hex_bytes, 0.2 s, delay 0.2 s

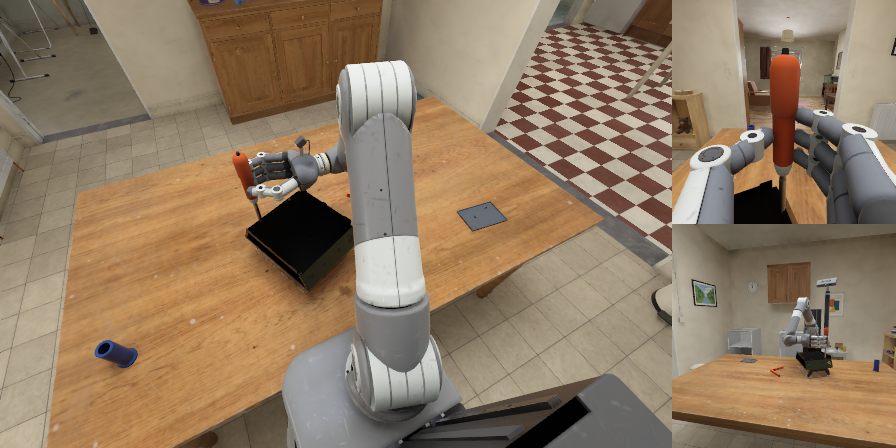R -212 496 518, -90 -3 -43, -43 3 90, 22, tips 0 -24 175, 30 21 178, 0 21 178, -30 22 178. Base. Camera 776, 0 79 62, 100 0 0

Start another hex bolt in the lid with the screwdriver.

8048047EF800800800F3C800800800800800800800800800800800800800800800
